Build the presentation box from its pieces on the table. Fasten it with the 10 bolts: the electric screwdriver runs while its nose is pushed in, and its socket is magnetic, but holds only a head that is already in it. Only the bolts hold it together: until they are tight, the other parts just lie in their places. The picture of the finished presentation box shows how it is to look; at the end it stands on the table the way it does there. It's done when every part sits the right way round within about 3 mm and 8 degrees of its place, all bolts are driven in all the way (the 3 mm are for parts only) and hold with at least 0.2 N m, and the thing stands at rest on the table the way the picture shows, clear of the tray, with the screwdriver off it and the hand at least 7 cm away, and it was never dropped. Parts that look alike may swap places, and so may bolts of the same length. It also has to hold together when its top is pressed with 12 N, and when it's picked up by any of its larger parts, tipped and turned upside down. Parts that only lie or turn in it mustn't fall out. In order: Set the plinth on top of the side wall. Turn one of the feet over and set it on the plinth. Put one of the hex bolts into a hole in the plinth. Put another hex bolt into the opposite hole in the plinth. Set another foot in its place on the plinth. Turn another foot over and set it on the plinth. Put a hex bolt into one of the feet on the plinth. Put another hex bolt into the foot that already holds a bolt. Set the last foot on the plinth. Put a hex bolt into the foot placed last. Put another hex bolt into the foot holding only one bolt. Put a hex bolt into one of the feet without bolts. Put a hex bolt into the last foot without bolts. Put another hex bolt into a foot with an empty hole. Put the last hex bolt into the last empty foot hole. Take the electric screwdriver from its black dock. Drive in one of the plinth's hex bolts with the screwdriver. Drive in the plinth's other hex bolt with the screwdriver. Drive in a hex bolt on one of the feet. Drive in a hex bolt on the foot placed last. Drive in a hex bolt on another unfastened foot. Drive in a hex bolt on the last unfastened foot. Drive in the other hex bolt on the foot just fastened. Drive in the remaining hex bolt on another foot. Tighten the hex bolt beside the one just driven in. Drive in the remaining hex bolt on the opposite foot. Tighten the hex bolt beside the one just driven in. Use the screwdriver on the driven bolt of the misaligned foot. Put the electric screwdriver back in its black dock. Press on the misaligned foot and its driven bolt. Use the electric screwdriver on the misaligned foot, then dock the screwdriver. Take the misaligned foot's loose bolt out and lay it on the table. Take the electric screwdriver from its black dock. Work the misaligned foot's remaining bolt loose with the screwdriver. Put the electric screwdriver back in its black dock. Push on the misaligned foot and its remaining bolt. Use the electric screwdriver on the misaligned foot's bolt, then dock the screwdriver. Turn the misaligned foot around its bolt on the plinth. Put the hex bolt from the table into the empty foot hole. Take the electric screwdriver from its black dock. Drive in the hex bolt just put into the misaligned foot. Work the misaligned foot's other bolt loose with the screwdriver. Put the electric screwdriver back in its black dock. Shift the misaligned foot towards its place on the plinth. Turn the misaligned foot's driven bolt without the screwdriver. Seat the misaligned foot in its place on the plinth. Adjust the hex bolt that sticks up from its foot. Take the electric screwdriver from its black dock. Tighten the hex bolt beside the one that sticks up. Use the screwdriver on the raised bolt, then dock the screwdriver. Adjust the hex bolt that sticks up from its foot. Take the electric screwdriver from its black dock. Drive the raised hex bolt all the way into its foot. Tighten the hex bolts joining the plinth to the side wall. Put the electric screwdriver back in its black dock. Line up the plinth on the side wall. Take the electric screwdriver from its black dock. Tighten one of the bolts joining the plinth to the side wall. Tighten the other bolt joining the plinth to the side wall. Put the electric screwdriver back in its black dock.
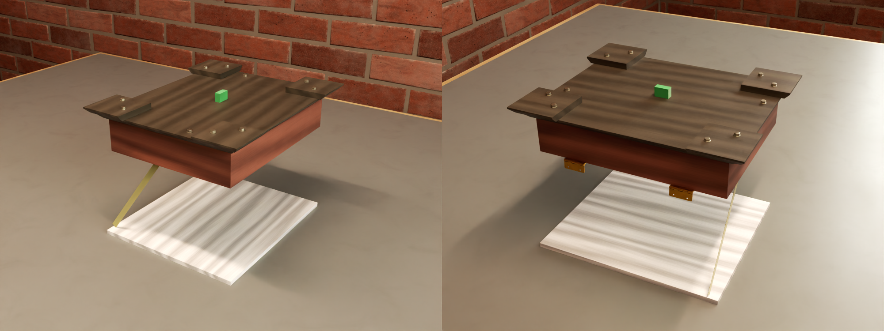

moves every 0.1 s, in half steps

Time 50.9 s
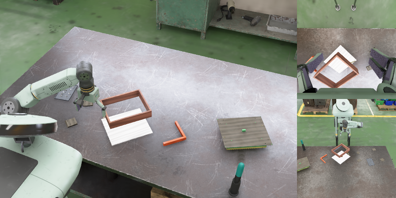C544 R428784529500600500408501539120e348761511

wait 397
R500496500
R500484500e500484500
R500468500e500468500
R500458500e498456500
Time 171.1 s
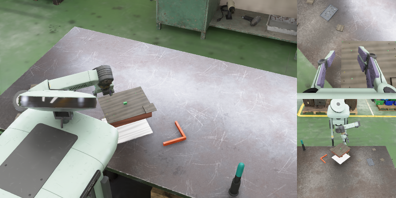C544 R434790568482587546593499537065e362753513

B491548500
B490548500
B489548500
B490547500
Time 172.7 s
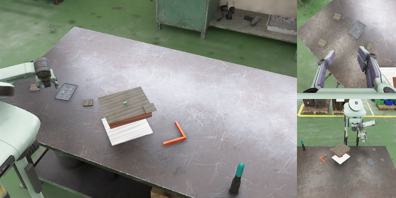C544 R361790582482587546593499537065e289753527

B494531501
B494529500
B495525499
B495523500
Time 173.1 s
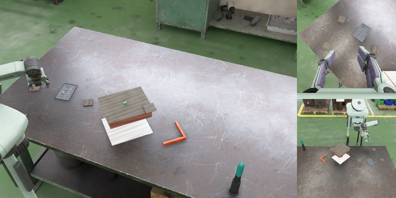C544 R349790585482587546593499537065e277753530

B496520500
B496518500
B497515500
B497513500
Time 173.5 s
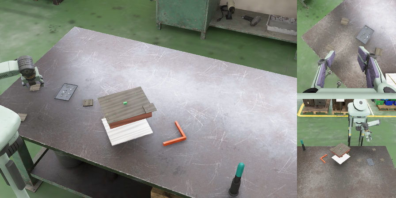C544 R342790586482587546593499538065e269753531

B498509500
B499506500
hold
hold
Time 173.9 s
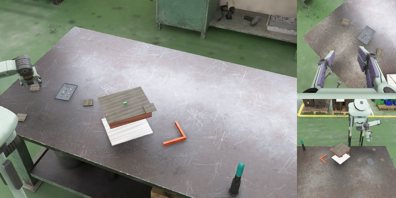C544 R340790587482587546593499537065e266753532

hold
hold
hold
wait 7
R501504504498504500460
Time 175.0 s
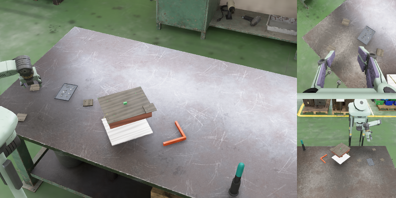C544 R340790587482587546593499538065e266753532

R504510513496508503460
R509522527491518508460
R514534544486530511460
R518546560482540513467
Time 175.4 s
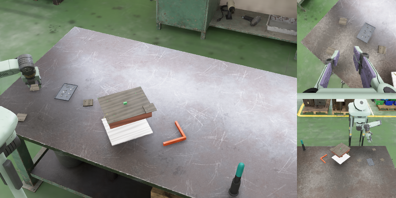C544 R342794592484589542596506526036e268755536

R522558571478548516500
R525562577478554516500
R528564580476558514500
R526564579478556512500
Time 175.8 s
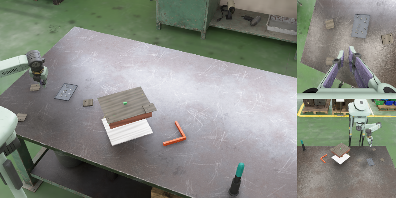C544 R347806607487594532598518487012e275762547

R526564579479558510500
R526566579479560510500
R524564579481558507500
R524564581483558507500
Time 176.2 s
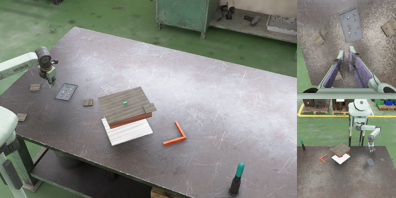C544 R352820623492597521583519447012e284770558

R526566581483560505500
R528566580482562503500
R526564581484560501500
R524564579484560499500
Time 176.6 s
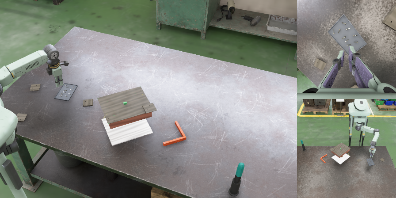C544 R358833639496599510552511415012e299779567

R523560573486558498500
R521554563489550498500
R519546552491540497500
R512532536496526499500
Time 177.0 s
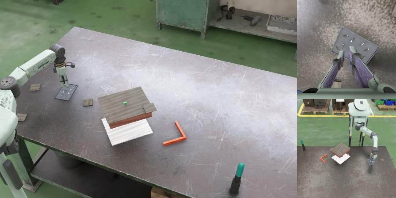C544 R362845652500600500519500402012e317786574

R508520521498516498500
R502510510
hold
hold
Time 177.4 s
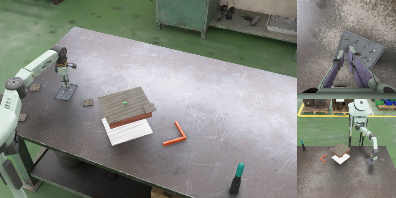C544 R363848655500600499512499401012e323787575

hold
hold
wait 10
R500500500500500500503
R500502500
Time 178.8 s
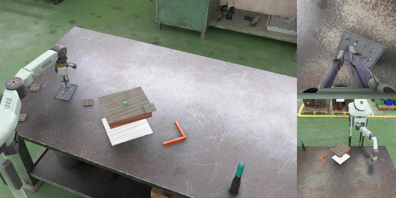C544 R363847655500600499513499401013e323787574

R502506500500500500497
R502514500
R504518499
R502518500
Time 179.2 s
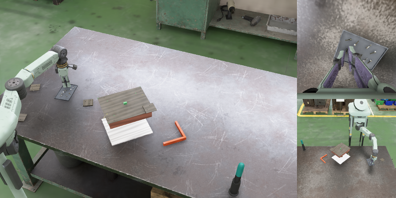C544 R363850655500600499513499401010e323789575

R502514500
R500512498
R500510498
R500508500
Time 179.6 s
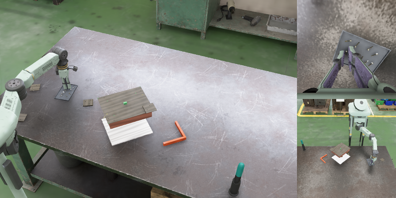C544 R364852655500600499513499401010e323790575

R500506500
hold
hold
R500504500500498500500
hold
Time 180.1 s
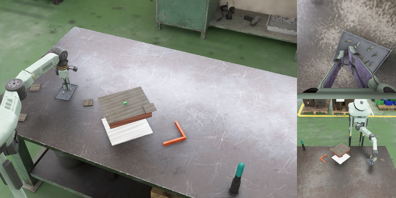C544 R364853655500600500513500401010e323790575

R500504500500500500500
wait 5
R500504500500500500495
R500504500500500500495
R500504500500500500495
